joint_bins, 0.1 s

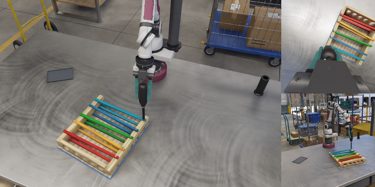R joints -15 7 118 -13 43 -4, 377 93 974, 29 5 -95, 16 -99 -1, 36. Camera 1027 354 1741, -63 -26 -73, -36 93 -2

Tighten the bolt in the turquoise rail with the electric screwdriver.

128 128 128 128 128 128 0
